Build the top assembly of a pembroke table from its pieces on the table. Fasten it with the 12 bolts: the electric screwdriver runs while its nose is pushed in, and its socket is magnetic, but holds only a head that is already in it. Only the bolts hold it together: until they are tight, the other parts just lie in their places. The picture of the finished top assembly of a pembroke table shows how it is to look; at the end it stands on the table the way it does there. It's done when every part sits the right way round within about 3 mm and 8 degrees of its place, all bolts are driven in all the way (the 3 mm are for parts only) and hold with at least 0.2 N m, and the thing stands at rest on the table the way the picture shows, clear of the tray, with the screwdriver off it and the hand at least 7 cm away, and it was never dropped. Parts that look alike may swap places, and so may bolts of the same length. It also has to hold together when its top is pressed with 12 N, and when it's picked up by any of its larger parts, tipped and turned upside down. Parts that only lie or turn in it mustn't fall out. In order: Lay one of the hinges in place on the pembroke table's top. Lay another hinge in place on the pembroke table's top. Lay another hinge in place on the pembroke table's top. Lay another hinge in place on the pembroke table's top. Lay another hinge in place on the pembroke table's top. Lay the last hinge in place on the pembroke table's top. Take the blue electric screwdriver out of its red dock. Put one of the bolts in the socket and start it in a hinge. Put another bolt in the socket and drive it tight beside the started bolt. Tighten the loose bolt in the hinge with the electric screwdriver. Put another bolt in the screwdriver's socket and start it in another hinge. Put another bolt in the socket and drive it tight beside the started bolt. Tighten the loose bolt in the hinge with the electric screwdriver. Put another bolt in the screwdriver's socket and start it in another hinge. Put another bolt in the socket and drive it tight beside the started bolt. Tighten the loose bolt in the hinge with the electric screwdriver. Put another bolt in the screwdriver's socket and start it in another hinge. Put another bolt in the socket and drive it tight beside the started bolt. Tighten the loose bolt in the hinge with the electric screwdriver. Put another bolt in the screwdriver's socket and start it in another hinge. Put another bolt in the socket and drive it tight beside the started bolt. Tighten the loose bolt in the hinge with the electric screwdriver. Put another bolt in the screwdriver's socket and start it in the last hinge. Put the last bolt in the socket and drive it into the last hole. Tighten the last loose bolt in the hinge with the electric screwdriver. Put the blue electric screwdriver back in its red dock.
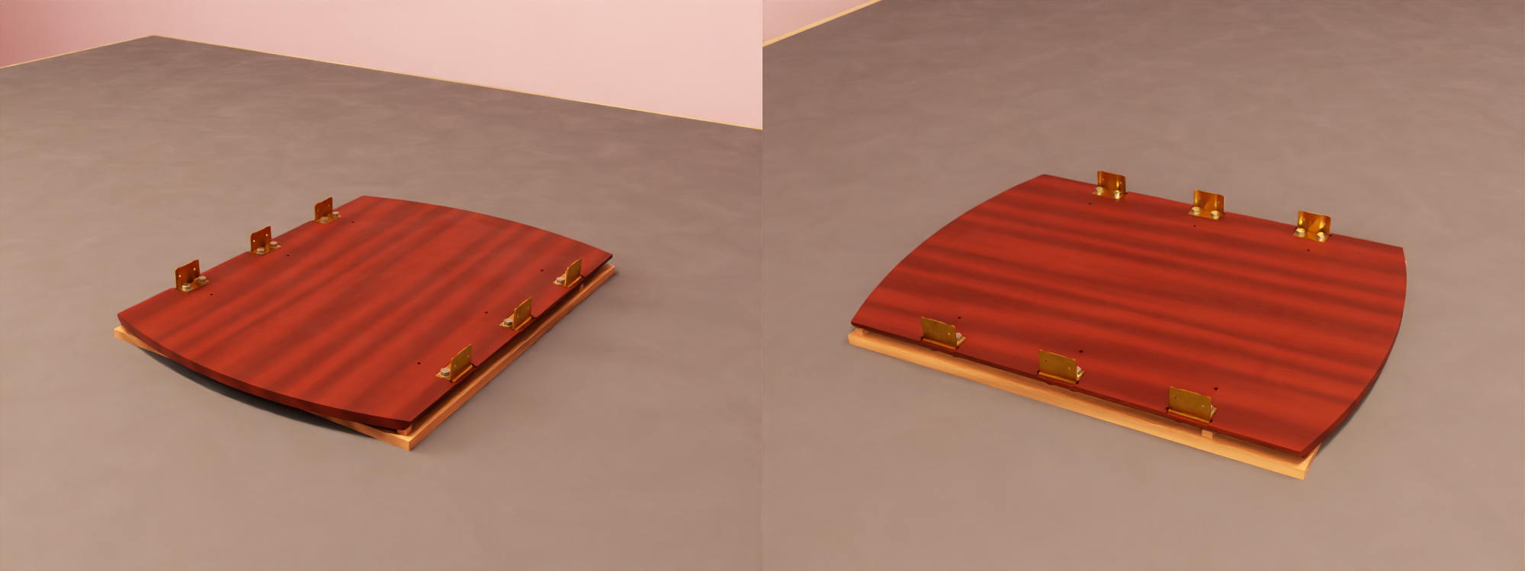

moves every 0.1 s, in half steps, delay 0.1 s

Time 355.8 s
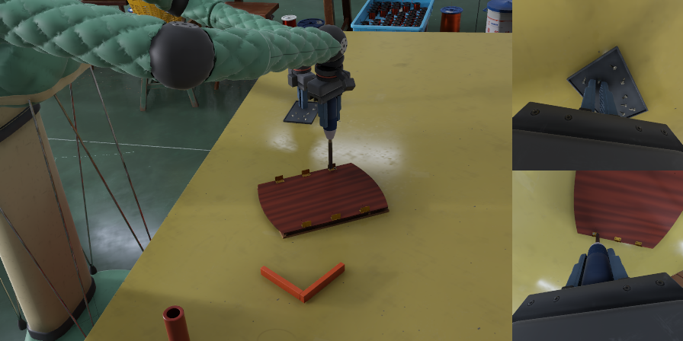C533 R533684586501600502425503434036e457592490 L521726694501600500544500410009e415642760

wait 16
L498496499502500499491
R496496501
R496496501501500502500 L498496499500500500500
R496498501
